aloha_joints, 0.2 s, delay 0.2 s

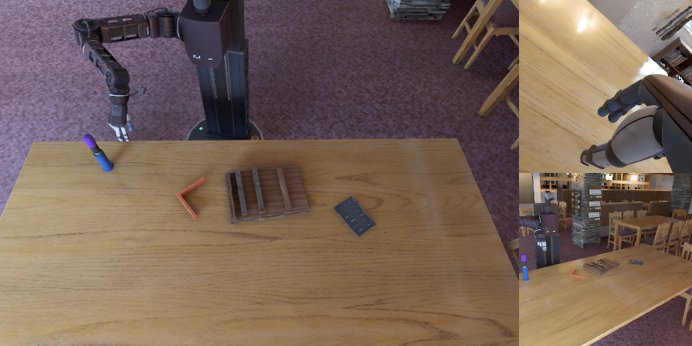R joints 109 48 -106 104 70 -61 58, 564 -154 232, 3 2 -100, 99 10 3, 40, tips 13 20 107, 19 72 108, 5 73 106, -9 34 53, -18 33 48. Torso joints 605. Base. Camera 1201 471 1180, -52 -10 -85, -22 98 2
[1.897, 0.837, -1.843, 1.820, 1.223, -1.067, 1.016, 0.49, 0.013, 0.020, 0.107, 0.019, 0.072, 0.108, 0.005, 0.073, 0.106, -0.009, 0.034, 0.053, -0.018, 0.033, 0.048, 0.605, 0.000, 0.000, 0.000]

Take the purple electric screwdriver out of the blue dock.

[1.903, 1.030, -1.802, 1.733, 1.397, -1.027, 0.673, 0.69, 0.012, 0.005, 0.104, 0.019, 0.074, 0.105, 0.005, 0.074, 0.105, -0.009, 0.034, 0.054, -0.017, 0.033, 0.050, 0.605, 0.000, 0.000, 0.000]
